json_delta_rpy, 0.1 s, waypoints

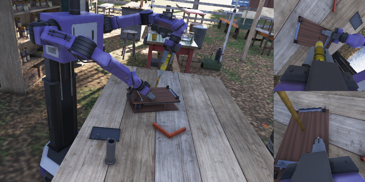R 539 152 92, 37 65 -66, 87 -50 0, 2. L 555 239 307, -13 -21 -97, -47 -84 25, 34. Base. Camera 1014 -883 685, -44 78 -45, 84 53 10

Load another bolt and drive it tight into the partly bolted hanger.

{"right": {"position": {"x": 0.1, "y": 0.2, "z": -2.2}, "rotation": {"roll": -0.1, "pitch": 0.3, "yaw": 0.0}, "grip": 0.00}, "left": {"position": {"x": 20.7, "y": -19.8, "z": -7.2}, "rotation": {"roll": -1.2, "pitch": 0.5, "yaw": -0.2}, "grip": 0.00}, "base": {"forward": 0.0, "left": 0.0, "turn_left": 0.1}}
